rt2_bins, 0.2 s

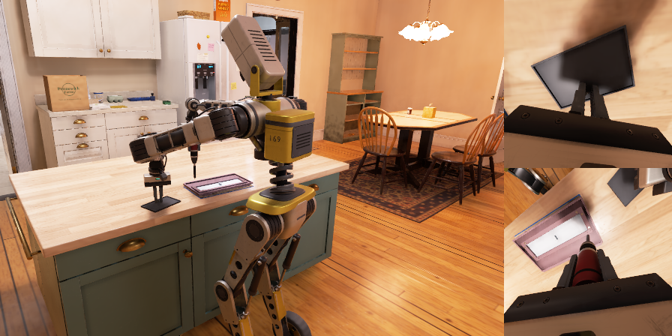R 499 -44 211, 0 0 -100, 49 87 0, 35. L 494 176 15, 0 0 -100, 50 87 0, 11. Base. Camera -730 1027 620, 60 -74 -30, -77 -63 2

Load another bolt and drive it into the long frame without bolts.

0 128 128 128 128 128 128 255 128 128 128 128 128 128 239 128 128 128
